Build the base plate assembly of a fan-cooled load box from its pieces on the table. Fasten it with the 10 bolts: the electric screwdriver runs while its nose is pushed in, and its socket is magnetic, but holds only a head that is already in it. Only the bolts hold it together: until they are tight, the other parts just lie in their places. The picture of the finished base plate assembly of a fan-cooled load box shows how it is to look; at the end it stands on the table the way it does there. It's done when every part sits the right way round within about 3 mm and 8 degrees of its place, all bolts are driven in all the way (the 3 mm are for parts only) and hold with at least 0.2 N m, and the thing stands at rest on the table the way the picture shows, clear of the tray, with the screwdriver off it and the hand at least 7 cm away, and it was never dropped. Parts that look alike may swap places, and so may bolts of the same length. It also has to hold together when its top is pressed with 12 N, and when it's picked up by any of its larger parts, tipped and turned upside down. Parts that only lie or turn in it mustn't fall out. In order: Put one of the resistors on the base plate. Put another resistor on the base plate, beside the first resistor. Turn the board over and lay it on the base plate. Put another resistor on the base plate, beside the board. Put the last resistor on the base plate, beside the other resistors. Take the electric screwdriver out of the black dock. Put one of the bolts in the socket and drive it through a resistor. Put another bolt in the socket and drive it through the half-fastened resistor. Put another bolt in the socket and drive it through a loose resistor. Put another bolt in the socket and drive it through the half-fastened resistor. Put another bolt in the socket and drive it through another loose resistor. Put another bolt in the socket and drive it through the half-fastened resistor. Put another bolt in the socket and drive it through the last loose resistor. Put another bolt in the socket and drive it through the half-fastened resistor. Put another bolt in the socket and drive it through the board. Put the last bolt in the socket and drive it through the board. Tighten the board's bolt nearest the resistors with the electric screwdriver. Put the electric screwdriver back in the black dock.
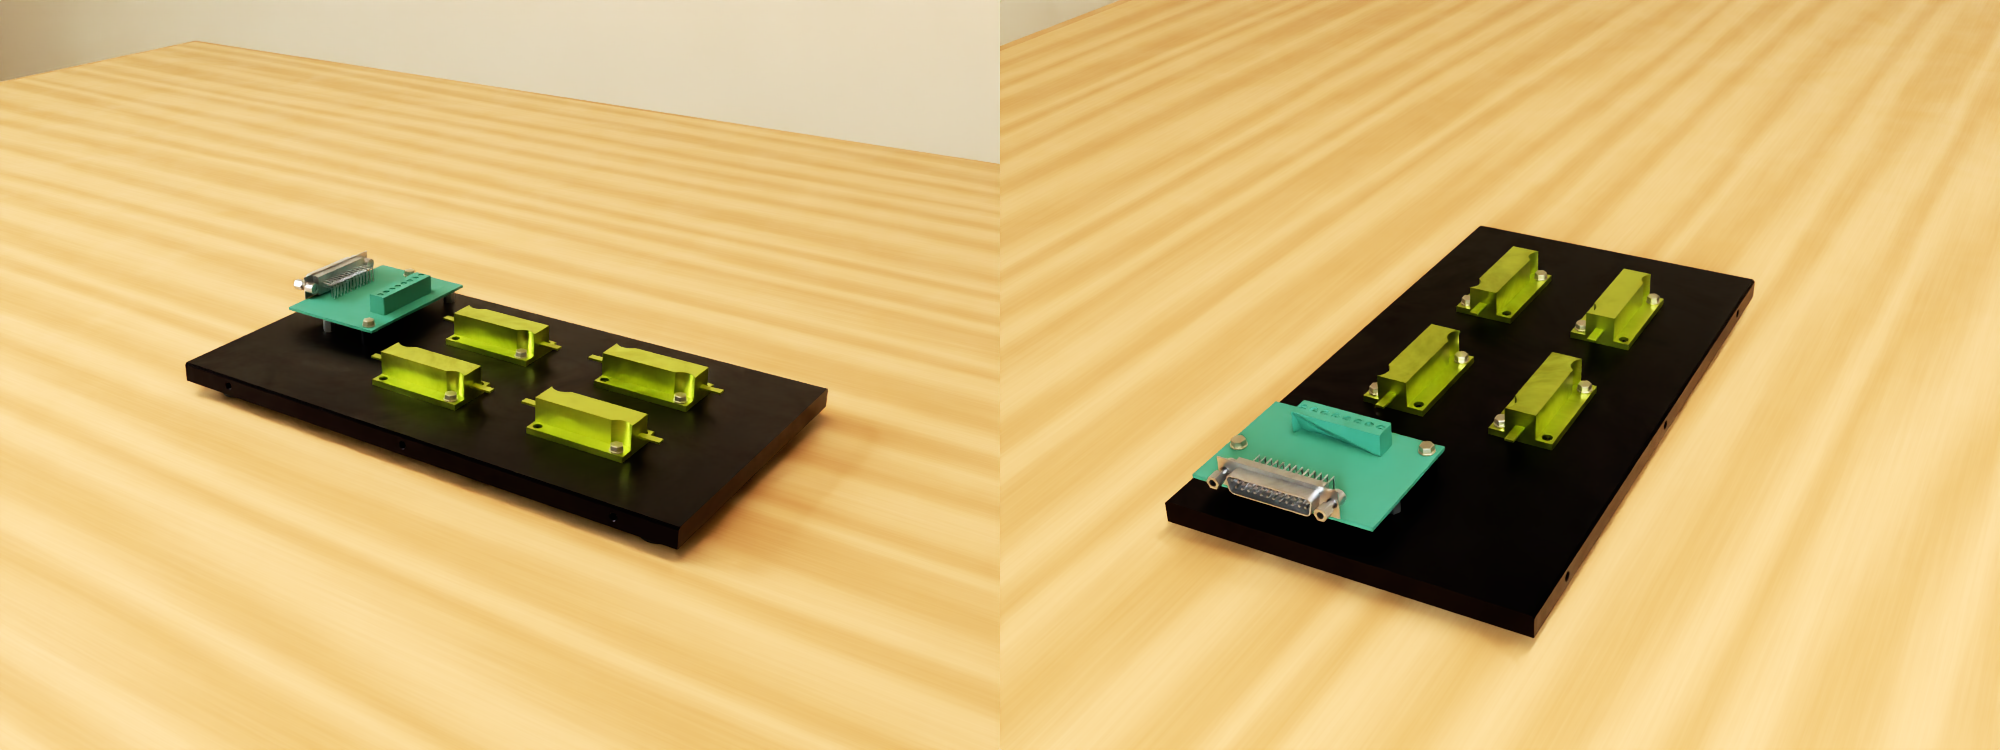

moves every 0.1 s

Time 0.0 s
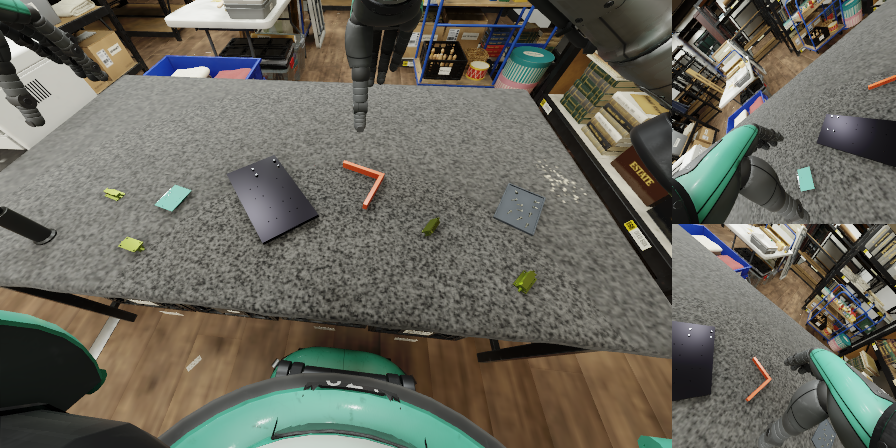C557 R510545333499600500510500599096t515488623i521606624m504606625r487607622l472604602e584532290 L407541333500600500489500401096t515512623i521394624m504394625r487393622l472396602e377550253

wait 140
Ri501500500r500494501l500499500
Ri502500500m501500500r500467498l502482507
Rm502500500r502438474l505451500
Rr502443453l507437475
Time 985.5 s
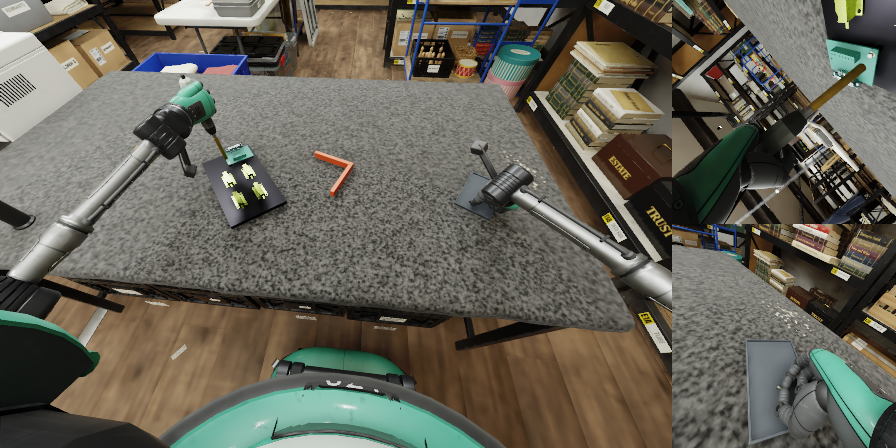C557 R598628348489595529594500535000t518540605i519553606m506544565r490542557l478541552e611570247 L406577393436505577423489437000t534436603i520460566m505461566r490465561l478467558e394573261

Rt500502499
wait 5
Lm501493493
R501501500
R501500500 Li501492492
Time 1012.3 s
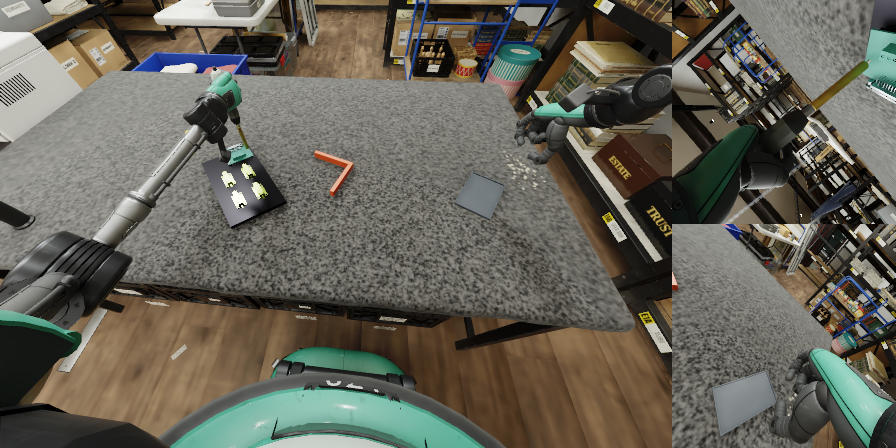C557 R603587350500600500493500600017t517525607i517569608m507544574r490540566l478539560e623549244 L417579407429505571429490430000t534436603i520460566m506461565r491465561l478467558e410576276

Lr499493493
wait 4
Lm499493493
hold
Ll499492489
L501499500
L501500500
L500500501m500493493
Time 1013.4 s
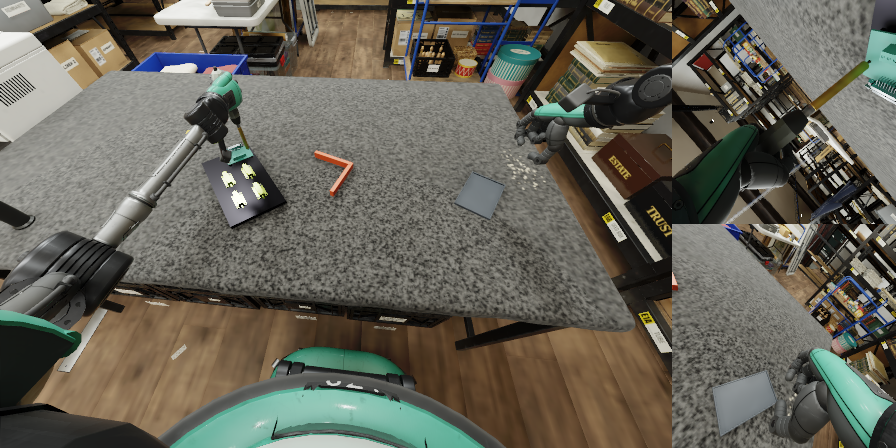C557 R603587350500600500493500600017t517525607i517569608m507544574r490540566l478539560e623549244 L417579407429505571429490430000t534436603i520460566m505461565r490465561l477467558e410576276

L499500501
L499500500l500492489
L499501499
hold
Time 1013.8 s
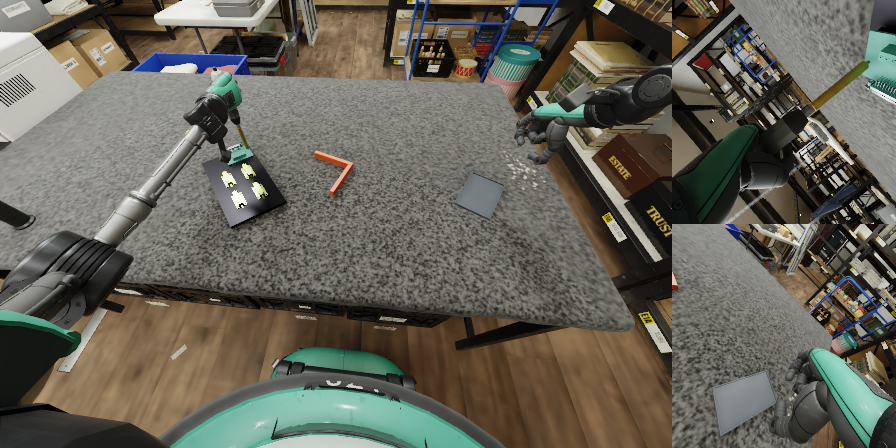C557 R603587350500600500493500600017t517525607i517569608m507544574r490540566l478539560e622549244 L417579407430505571429490430000t534436603i520460566m505461565r490465561l477467558e410576276

L499501498
hold
L500500498
L501499499m501492493
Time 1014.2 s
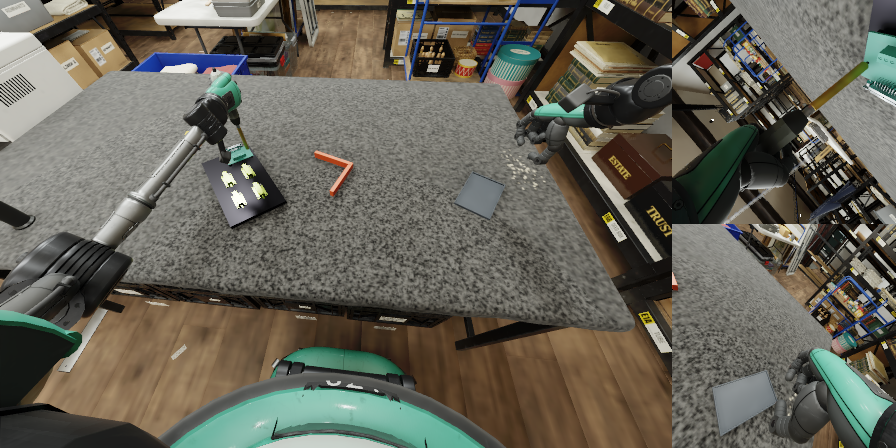C557 R602587350500600500493500600017t517525607i517569608m507544574r490540566l478539560e622549244 L417579407429505571429490430000t534436603i520460566m505461565r490465561l477467558e410576276

L502499500
hold
Ll500492489
L500499501l501492490
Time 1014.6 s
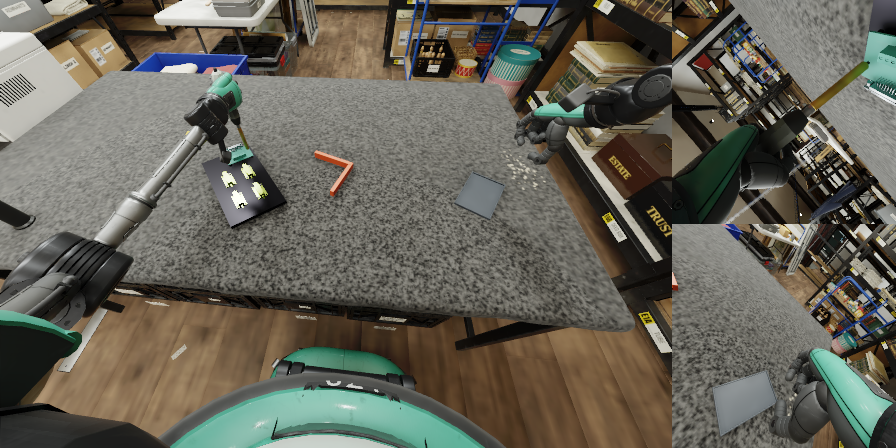C557 R603587350500600500493500600017t517525607i517569608m507544574r490540566l478539560e622549244 L417579407429505571429490430000t534436603i520460566m506461566r490465561l478467558e410576276

hold
Lm499493493
hold
L500499499l501493490
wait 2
